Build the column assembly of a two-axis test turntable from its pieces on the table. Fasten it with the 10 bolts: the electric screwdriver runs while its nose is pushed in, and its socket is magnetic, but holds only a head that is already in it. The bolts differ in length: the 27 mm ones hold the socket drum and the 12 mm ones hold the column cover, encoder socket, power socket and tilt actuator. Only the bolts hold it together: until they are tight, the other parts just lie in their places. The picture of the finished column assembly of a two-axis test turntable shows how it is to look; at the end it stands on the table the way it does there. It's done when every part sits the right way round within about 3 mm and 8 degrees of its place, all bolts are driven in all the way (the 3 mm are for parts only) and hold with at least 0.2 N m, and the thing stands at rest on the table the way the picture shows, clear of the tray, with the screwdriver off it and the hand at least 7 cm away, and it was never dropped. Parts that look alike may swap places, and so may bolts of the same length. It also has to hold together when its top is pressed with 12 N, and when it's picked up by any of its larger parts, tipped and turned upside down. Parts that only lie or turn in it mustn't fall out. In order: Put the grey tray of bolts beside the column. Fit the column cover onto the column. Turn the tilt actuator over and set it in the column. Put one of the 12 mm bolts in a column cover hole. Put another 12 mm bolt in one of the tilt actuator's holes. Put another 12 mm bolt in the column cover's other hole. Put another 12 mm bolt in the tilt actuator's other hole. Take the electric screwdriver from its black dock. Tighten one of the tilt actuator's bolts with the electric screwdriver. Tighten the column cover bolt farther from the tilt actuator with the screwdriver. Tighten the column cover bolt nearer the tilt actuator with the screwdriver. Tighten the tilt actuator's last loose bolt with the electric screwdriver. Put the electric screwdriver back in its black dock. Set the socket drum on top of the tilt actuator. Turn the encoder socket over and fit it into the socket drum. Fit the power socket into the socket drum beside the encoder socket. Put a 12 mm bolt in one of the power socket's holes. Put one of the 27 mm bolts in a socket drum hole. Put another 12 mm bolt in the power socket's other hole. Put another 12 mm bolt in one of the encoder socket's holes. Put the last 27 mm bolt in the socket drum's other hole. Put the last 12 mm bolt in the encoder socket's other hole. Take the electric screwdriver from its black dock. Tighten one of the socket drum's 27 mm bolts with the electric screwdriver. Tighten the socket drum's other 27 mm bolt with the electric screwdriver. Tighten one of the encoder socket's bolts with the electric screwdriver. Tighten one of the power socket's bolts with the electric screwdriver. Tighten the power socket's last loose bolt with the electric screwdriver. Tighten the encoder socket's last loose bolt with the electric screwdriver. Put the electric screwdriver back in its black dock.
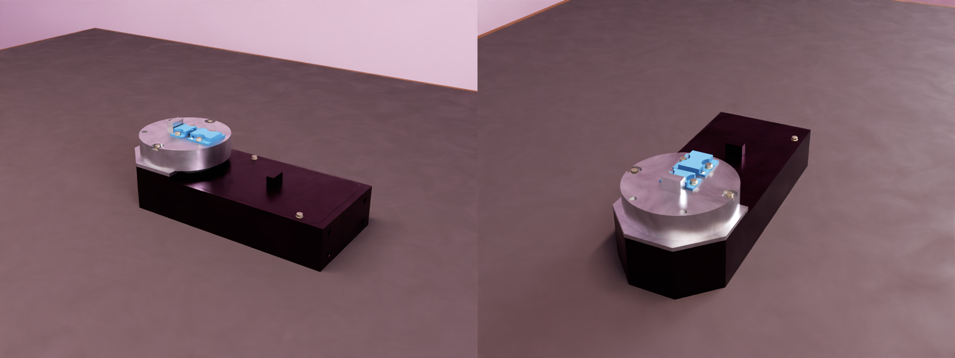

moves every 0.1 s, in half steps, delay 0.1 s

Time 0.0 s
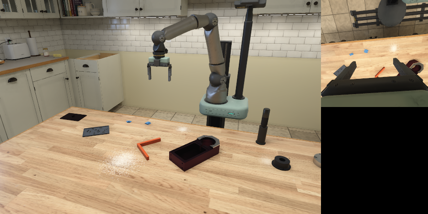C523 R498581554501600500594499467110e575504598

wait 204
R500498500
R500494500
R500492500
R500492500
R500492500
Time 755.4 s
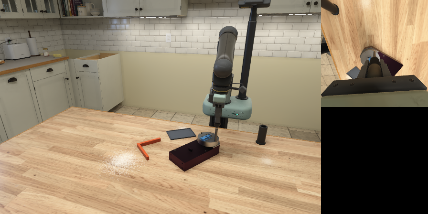C523 R564605468500600499467499405030e591521550

R500508500
hold
hold
hold
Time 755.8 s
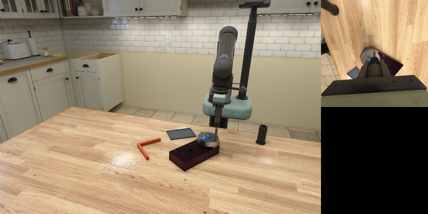C523 R564605468500600499467499405030e590521550

hold
hold
hold
hold
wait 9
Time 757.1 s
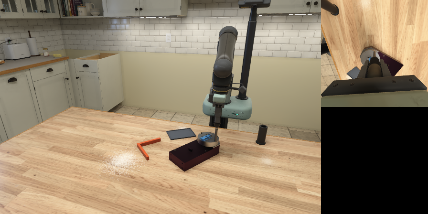C523 R564605468500600499467499406030e590521550

hold
hold
hold
hold
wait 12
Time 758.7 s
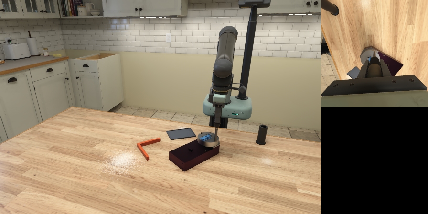C523 R564605468500600499467499406030e590521550

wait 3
R500504500
R500500500
R500496500
R499488503
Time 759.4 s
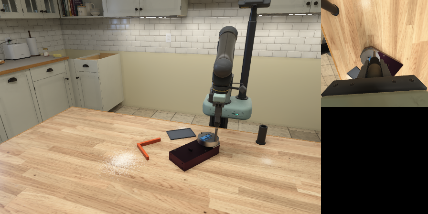C523 R564604468500600499467499406030e590521551

R496482505
R488470515
R481470523
R471474540
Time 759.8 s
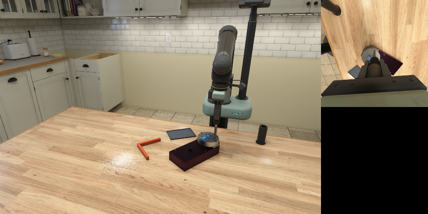C523 R561599471500600499467499406030e590519554

R460482554
R456492558
R459502552
R467510541
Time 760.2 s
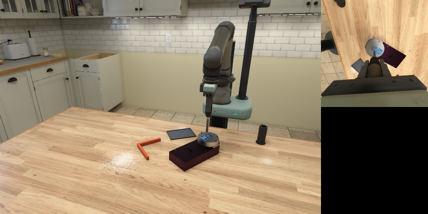C523 R553597481500600499467499406030e588514562

R477512530
R489508514
R498506505
R500504500
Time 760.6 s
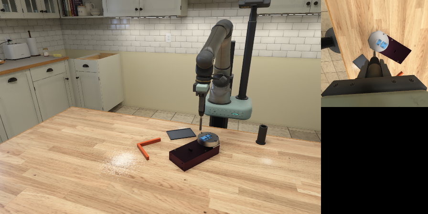C523 R549599487500600499467499406030e588513564

hold
hold
hold
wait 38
R505502497
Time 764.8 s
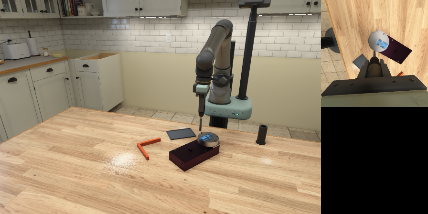C523 R549600487500600499467499406030e587513563

R511506495
R509506495
hold
R500502500
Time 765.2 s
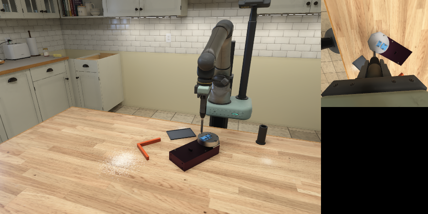C523 R551601486500600499467499406030e588513563

R500502500
R500502500
hold
hold
hold
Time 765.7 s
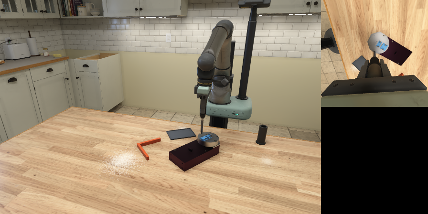C523 R551602486500600499467499406030e588514563

hold
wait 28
R500502500
R500504500
R500506500
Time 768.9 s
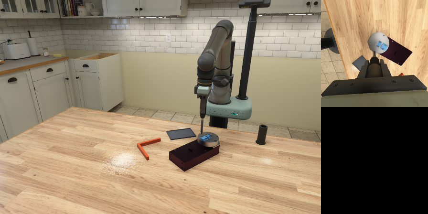C523 R551602486500600499467499406030e588514563

hold
R500506500
R500508500
hold
R500508500
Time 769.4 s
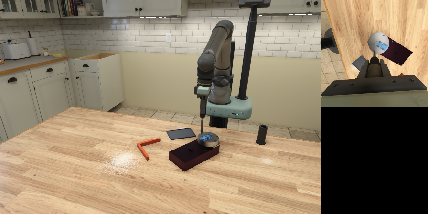C523 R551602486500600499467499406030e588514562

R500510500
R500510500
R500510500
R499510498
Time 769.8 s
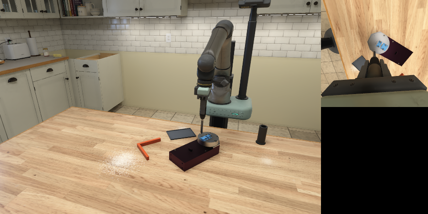C523 R551603486500600499467499406030e588514562

hold
hold
R500508500
hold
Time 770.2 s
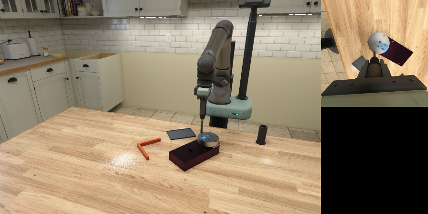C523 R551603486500600500467500406030e588514562

hold
hold
hold
R500510500
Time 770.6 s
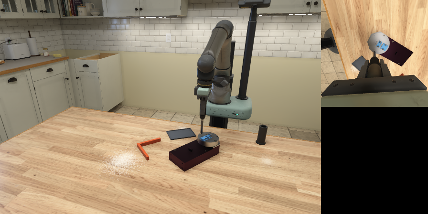C523 R551603486500600500467500406030e588514562

hold
hold
hold
hold
